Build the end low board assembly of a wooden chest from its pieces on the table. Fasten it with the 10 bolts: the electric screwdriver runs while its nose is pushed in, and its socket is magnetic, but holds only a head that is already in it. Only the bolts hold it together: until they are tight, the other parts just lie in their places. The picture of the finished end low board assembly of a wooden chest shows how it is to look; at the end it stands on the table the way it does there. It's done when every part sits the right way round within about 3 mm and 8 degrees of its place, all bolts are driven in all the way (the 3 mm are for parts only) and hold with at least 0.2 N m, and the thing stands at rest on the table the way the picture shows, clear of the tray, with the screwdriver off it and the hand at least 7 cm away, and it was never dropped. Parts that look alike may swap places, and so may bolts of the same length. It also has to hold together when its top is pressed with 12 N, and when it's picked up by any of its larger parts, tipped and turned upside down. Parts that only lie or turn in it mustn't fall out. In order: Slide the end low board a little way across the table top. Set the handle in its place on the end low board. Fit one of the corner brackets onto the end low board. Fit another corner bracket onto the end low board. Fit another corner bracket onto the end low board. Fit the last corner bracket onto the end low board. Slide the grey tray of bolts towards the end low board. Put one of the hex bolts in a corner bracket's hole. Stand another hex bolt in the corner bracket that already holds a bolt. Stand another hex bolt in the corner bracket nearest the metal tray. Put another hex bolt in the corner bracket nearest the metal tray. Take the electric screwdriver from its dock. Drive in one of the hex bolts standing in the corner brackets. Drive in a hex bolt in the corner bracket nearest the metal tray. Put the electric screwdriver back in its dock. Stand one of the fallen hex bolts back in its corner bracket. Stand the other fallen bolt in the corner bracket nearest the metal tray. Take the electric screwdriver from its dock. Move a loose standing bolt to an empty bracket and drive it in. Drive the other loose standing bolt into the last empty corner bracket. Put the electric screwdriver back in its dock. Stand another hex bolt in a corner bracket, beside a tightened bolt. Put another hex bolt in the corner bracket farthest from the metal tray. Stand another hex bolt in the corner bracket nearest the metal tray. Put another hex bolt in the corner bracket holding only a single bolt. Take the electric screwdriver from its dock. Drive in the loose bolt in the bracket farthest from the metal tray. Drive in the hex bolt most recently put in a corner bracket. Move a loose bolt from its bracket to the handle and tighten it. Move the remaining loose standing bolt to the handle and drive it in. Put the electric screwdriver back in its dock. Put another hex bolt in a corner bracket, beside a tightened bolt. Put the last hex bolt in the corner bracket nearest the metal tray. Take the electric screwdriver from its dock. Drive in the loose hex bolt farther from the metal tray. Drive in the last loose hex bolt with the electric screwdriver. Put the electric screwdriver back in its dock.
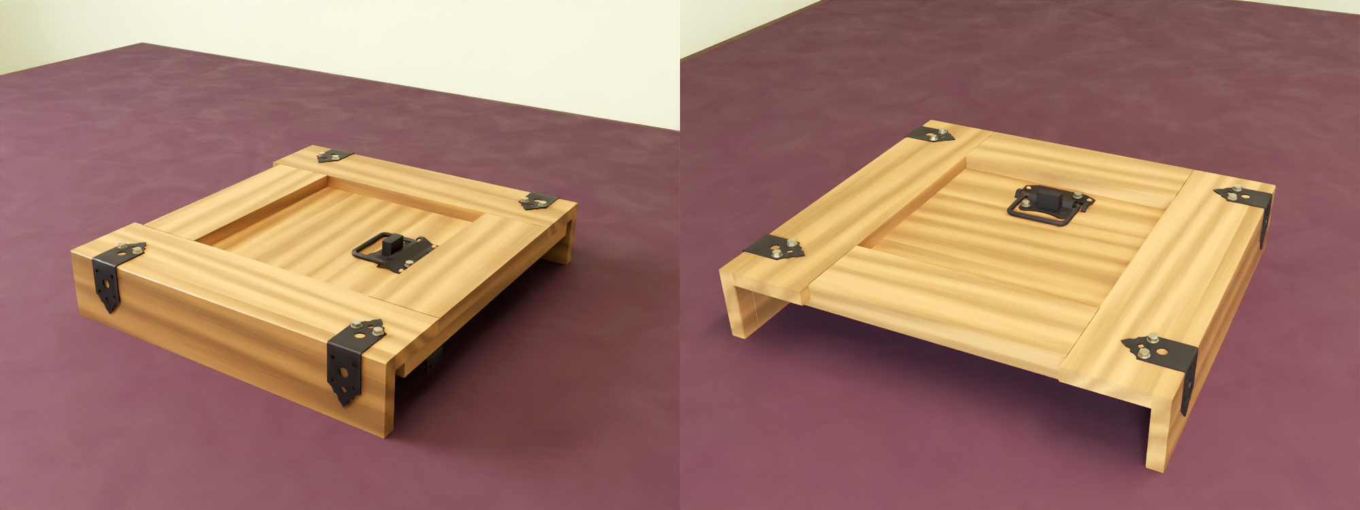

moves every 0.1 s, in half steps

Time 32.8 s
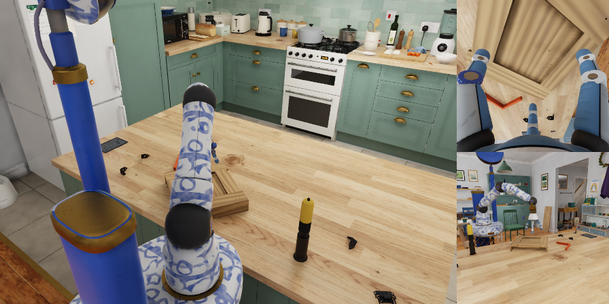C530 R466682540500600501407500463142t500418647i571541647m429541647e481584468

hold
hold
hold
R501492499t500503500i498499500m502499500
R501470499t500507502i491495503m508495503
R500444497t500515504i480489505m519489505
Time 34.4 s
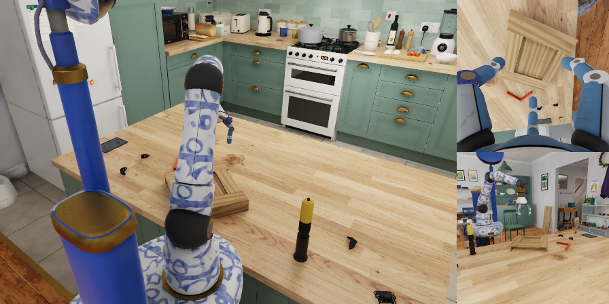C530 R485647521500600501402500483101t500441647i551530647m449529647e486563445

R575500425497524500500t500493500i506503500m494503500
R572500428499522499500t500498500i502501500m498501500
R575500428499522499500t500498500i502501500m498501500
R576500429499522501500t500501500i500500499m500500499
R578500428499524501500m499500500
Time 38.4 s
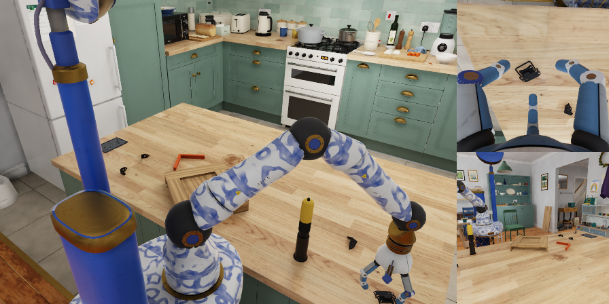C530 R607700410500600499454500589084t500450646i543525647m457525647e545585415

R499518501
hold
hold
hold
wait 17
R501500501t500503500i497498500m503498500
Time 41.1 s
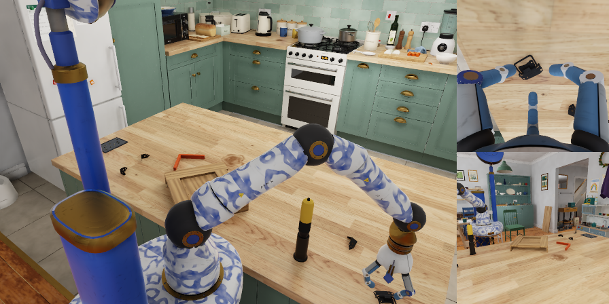C530 R611704414500600499454500589061t500461641i533519641m467519641e548590416

R518510516t500518494i479488491m521488490
R516510518t500525487i471483482m529483481
R516508518t500516490i480489484m520489483
R516510518t500513489i486492481m515492482
R516508518t500509487i492496488m509495489
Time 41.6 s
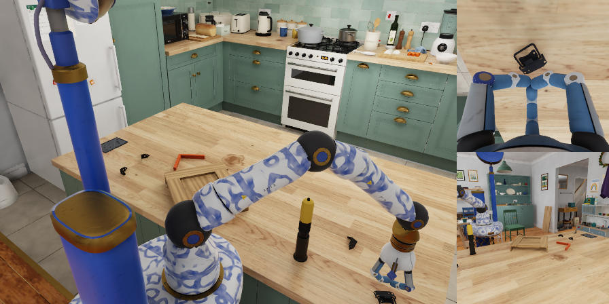C530 R616707419500600499454501589001t500488629i507502625m493502624e551595418

Rt500506491
R503500503t500495505i507507509m492507509
R500500500t500494507
Rt500494507
Rt500497503i504503503
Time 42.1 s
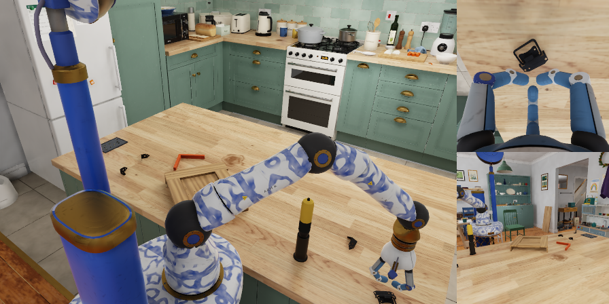C530 R616708420500600499454501589016t500484632i513508632m486508632e551597419

Ri502501501
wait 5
R497502494
R491512484e500500500
R485518475
R484520474
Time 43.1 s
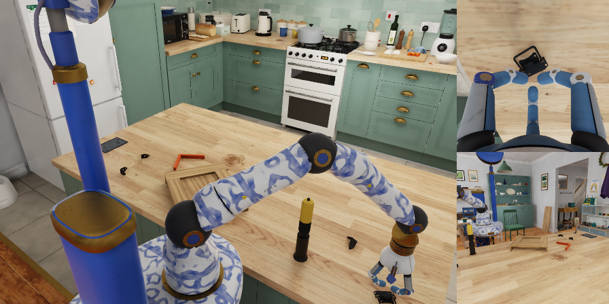C530 R615710417500600500454500589018t500483633i514508633m486509632e551596418

R485522478
R491528484
R496528493
R500524497
R500516500
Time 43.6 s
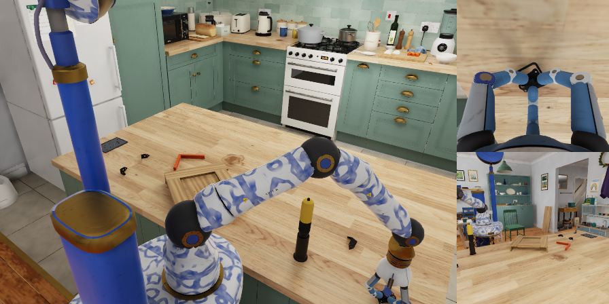C530 R613717414500600499454500589018t500483633i514508633m486509632e553599416

hold
hold
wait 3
R500500500
R499502501
R498502504
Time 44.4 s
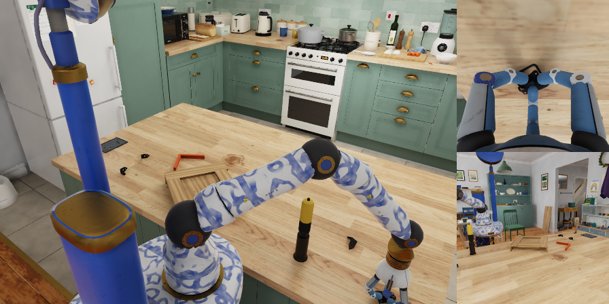C530 R612718414500600499454501589018t500483633i514508633m486509632e553599416

R500504503
R499504501
R500504500
R500504500
R500504500
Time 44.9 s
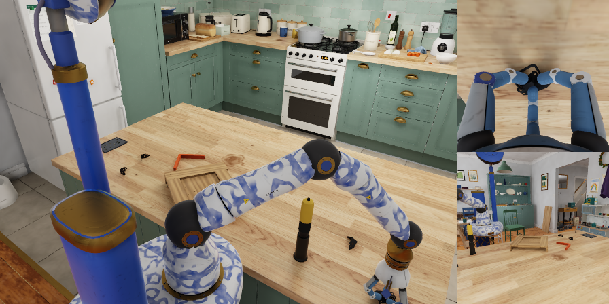C530 R613719414500600500454501589017t500483633i515508633m486508632e553600417

R500500500m499500501
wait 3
Rm499500502
hold
hold
Rt500502500i498499500m501499501
Rt500505500i496498500m504498501
Rt500505500m504497500
Rt500505500i495498500m504497500
Rt500499499i496498500m499500500
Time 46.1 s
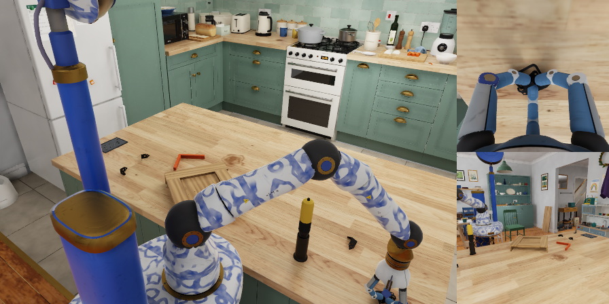C530 R613719414500600500454501589008t500487633i510506633m490506632e553600417

Ri496497500m498501500
Ri496497500
Ri496497500
Rt500501500i499499499m501499500
Rt500504498i497498496m504498498
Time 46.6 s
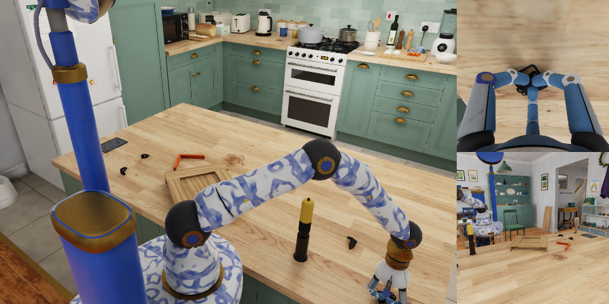C530 R612719414500600500454500589007t500486632i506503633m489506632e553600417

Ri496498496m505497498
Rt500504498
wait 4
Rm504497498
hold
hold
hold
Ri497498498
Rm504497497
R500498500
R500478500
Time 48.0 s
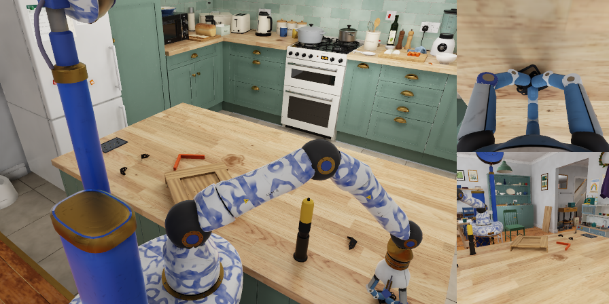C530 R612718414500600500454500589005t500487632i506503632m490506632e553600417

R499452499
R497424500
R497406503
R500396503
R501394499
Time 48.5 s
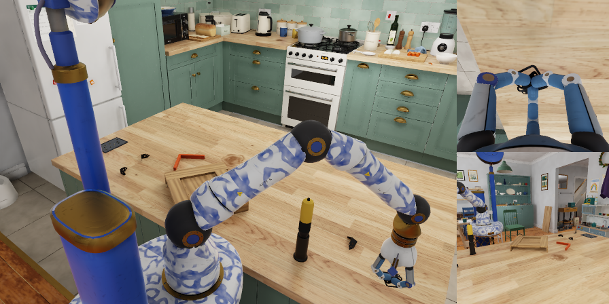C530 R612696415501600499454501589004t500487632i505503632m490506632e547588416

R500392497i498499499
R499396499
R499396499e470464500
R499392499
R500392500
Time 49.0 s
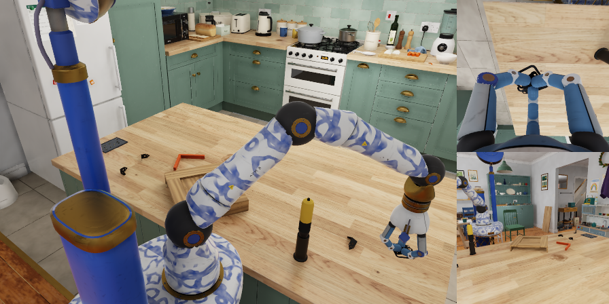C530 R612667414501600499454501589004t500487632i505503632m490506632e538576415

R500396500
R485406511501496501500
R465422527501490501500
R443448545499480501500
R426478558499474501500
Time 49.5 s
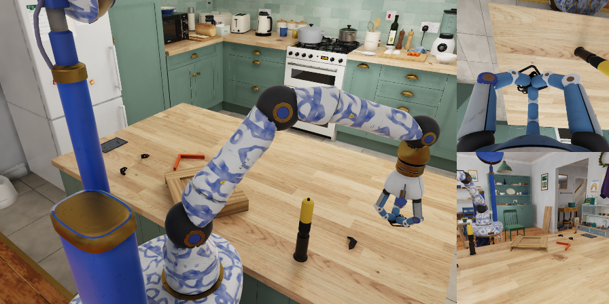C530 R603647421501600499445501584004t500487632i505503632m490506632e527567415

R418494562500470500500i499499499m504496497
R417498561501470501500
R417500561500470503500
R420500563500470503500
R417498566500470500500
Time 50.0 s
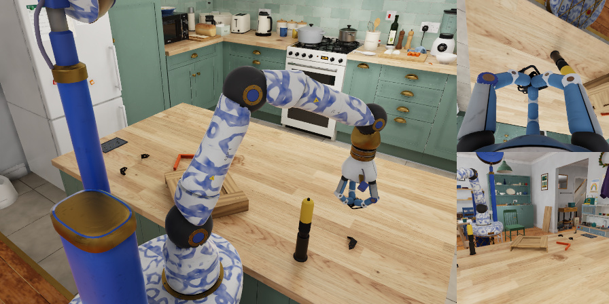C530 R580647437501600500424501565004t500487632i505502632m490506632e510557415

R414498566500472500500
R414498566500472503500
R415498568500472503500
R418498565500470503500
R417500563501470501500i499500500
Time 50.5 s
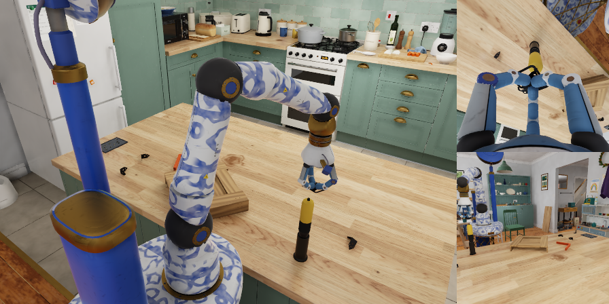C530 R557647454501600500410501543004t500487632i505502632m490506632e497552413

R418500562501472501500t500504497
R417498563501472501500
R417498563501472501500
R418500562500470503500m503495496
R418502562500470503500
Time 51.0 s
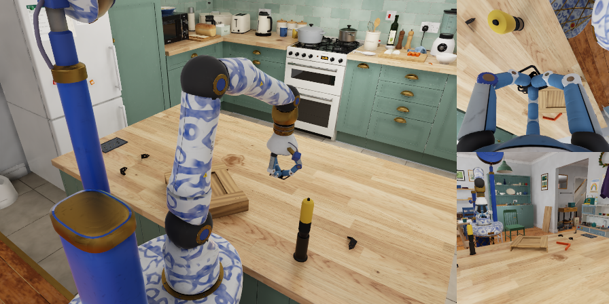C530 R534647469501600500401501517004t500487632i505503632m490506632e489551412

R418502562501472501500
R417498563501472501500
R417496563501470501500
R418498565500470500500
R415502565500472500500
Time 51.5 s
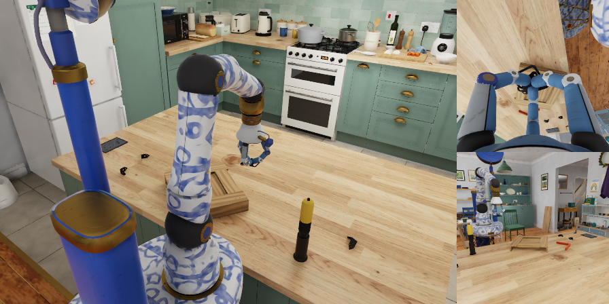C530 R515647484501600500400501493004t500487632i505503632m490506631e487551416

R415504565501472501500
R418502562501472501500
R418500562501470501500
R416500562501470501500
R416500562501472501500
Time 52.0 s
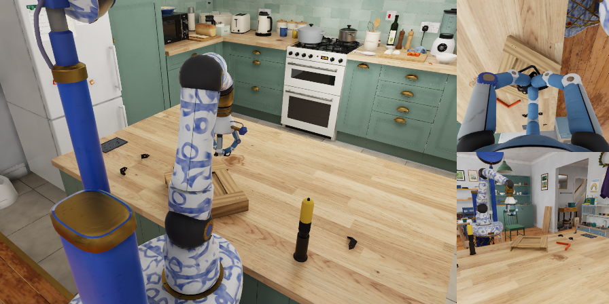C530 R490647502501600500407501464004t500487632i505503632m490506631e487554426

R416500562501472501500e488518549
R416500562501472501500
R417502561501472501500
R419502559501472501500
R417500561503470500500
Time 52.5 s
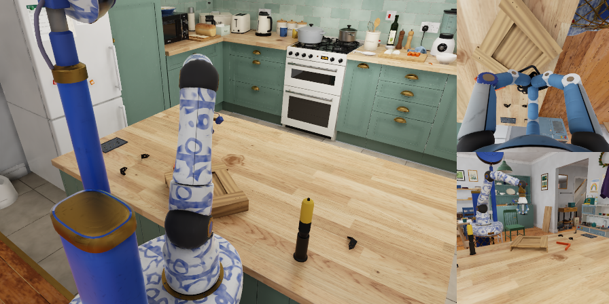C530 R470648516500600500418500443004t500487632i505503632m490506631e483560441

R416498562503470500500
R417500561501470501500
R426520558501474501500
R437548550501478501500
R458576534501486501500
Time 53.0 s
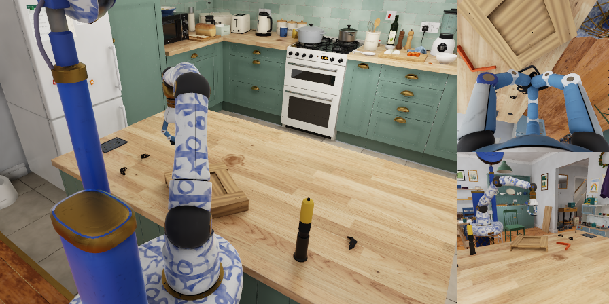C530 R449654532500600500436500423004t500487632i505503632m490506631e477572458

R483594513
R497602503503500500500
R503604500
R503602500
R503600500
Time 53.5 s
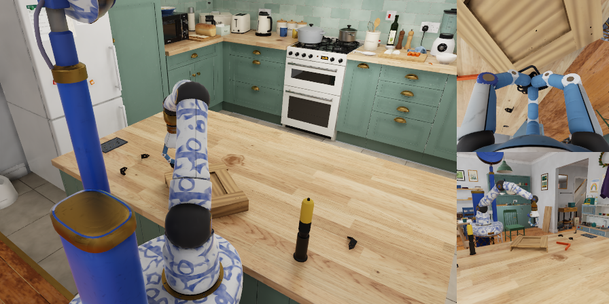C530 R448682533500600500437500423004t500487632i505503632m490506631e476581466

R501592499
R503576497
R503556497
R501540499
R501524499
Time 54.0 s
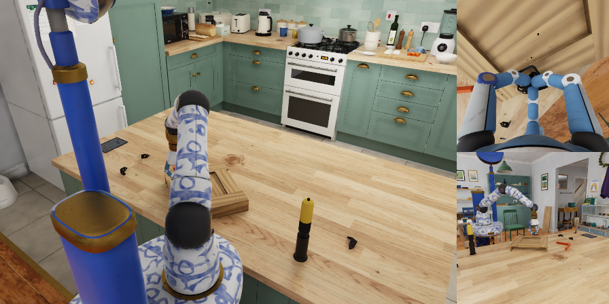C530 R448699533500600500437500423004t500487632i505503632m490506631e476589472

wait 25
Rm503495497
hold
hold
hold
hold
hold
hold
hold
hold
hold
hold
R504500499
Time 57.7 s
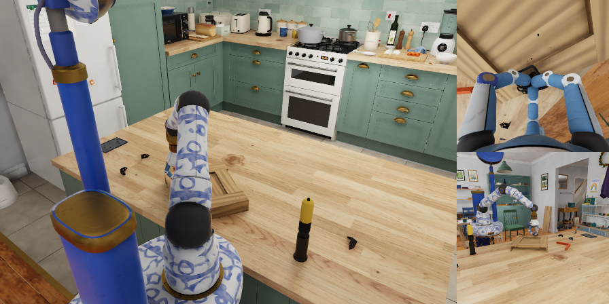C530 R448699533500600501437501423004t500487632i505503632m490506631e476589472

R521506494504500502500
R540512487510502505500e522478485
R552516482511502506500
R550516481510502505500
R537518487507500505500
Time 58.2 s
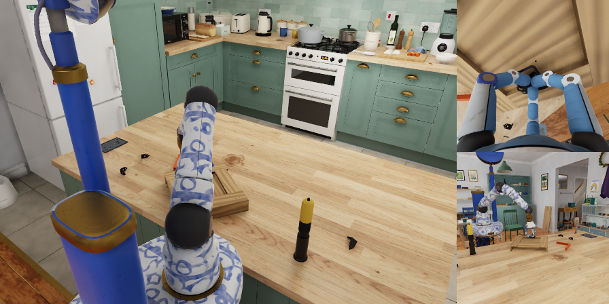C530 R459703529496600508436504424004t500487632i505503632m490506631e482585469

R523520492506500503500
R510520496
R503514500
hold
R500502500
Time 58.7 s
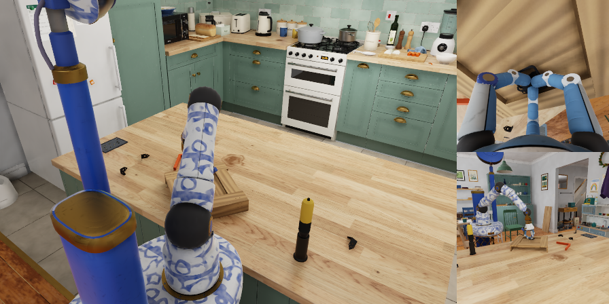C530 R461707529495599510436505424004t500487632i505503632m490506631e484586469

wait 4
R500500500
R500502500
R500504500
R501504499
R501504499
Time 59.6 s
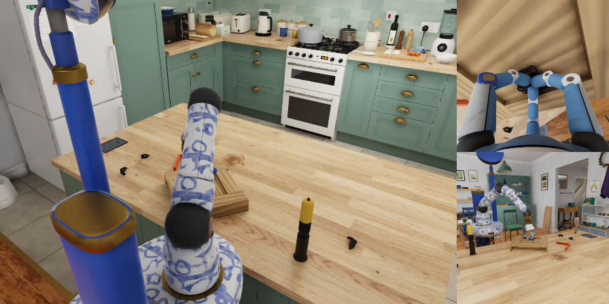C530 R461708529495599510436505424004t500487632i505503632m490506631e484586469

R500506500
R500506500
R500504500
R500500500
R500498500t500504498i498500500
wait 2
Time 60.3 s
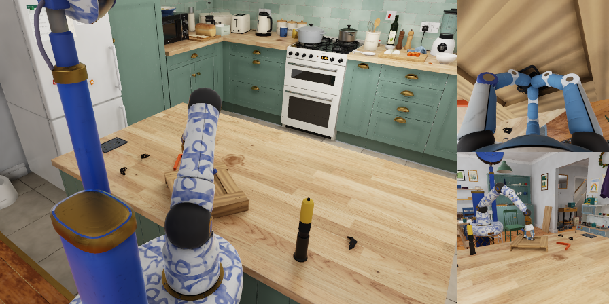C530 R461708529495599510436505424004t500487632i505502632m490506631e484586470

Rm503494497
hold
hold
hold
R500502503
hold
R497504503
hold
R497502500
hold
hold
R499502499
hold
R500502500
hold
hold
R499502501
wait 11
Rm503495497
Rt500502499i499500500m501497499
R499500501t500499500i501500500m500500501
Ri501501500m499501500
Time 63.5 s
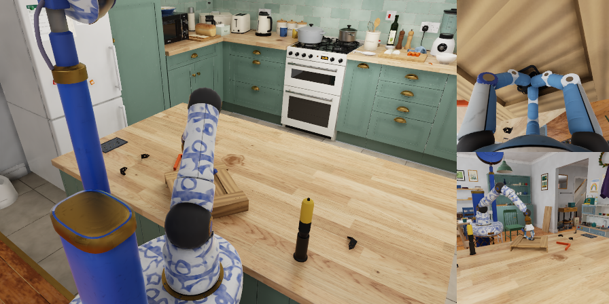C530 R461708529495599510436505424004t500487632i505502632m490506631e484587470

Rt500498500i502501500m498501500
Rt500497500i502502500m497502500
Rt500498500i502502500
Rt500500499i502502500m498501500
Rt500501500
hold
Ri501501501
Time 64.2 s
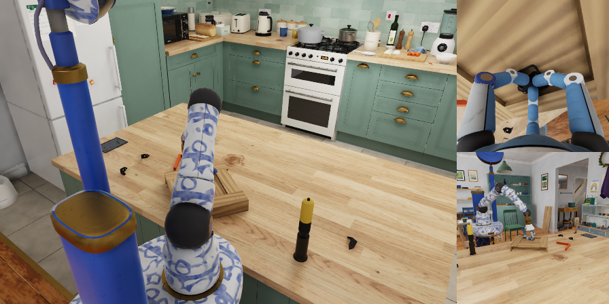C530 R461708529495599510436505424010t500485632i508504632m488508631e484587470

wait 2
R501496499i501502501
R501488499
R497480500t500499500i503502501m499501500
R493474501497500500500i506503500m499500501
R483474505496500498500t500496500i508504500m496502501
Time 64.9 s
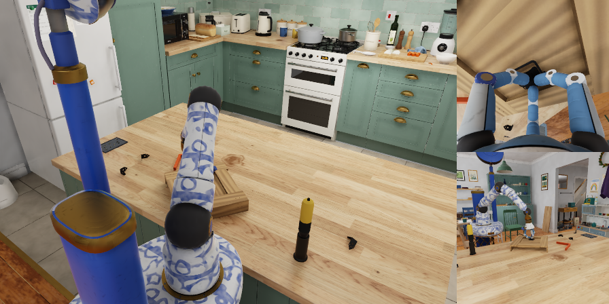C530 R460705529495599509436504424013t500484632i511506633m487508631e484585468

R466478513492500497500t500492500i510506500m493504501
R454484515489500494500t500496500i504503500m496502500
R453486517489500494500t500493500i507504500m493504500
R463490513490500495500t500491500i508505500m492504500
R481494506
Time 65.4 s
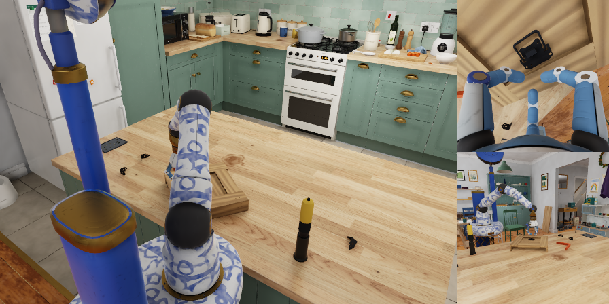C530 R450700532500600501436500423034t500475632i521512633m479512632e477589472

hold
Ri502501500
hold
hold
hold
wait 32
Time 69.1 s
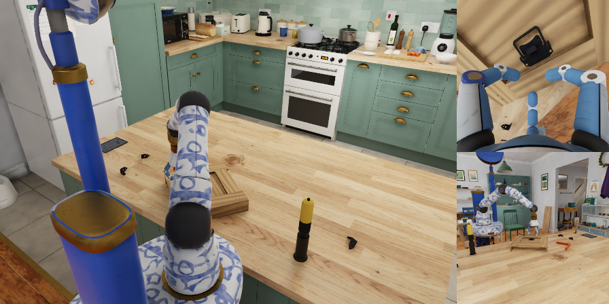C530 R450700532500600500436500423044t500469632i526515633m474515632e476589472

R500482500
R500456500
R500428500
R501412501
R501402501
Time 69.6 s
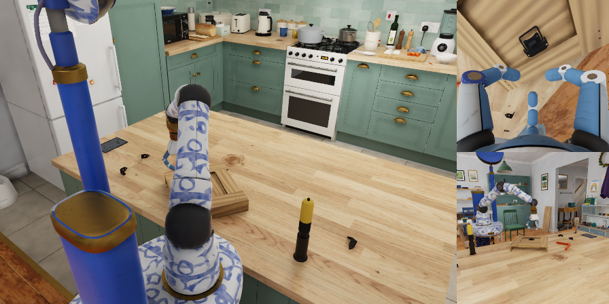C530 R450683533500600501436501424044t500469632i526515633m474515632e477583468

R500396500
R503396500
R503398500
R507400496
R516400494t500499500i501501500m499501500
